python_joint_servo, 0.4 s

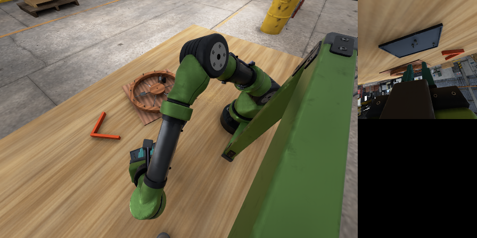R joints -56 52 37 88 -104 114 -64, 212 389 74, 63 -41 -66, 60 80 7, 24. Camera 23 444 534, 34 -44 -83, -79 -61 0
arm.servo_j([-0.980, 0.913, 0.653, 1.534, -1.817, 1.982, -1.109])
arm.gripper.move(0.024)

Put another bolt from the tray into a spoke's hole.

arm.servo_j([-0.993, 1.044, 0.722, 1.460, -1.950, 2.055, -1.198])
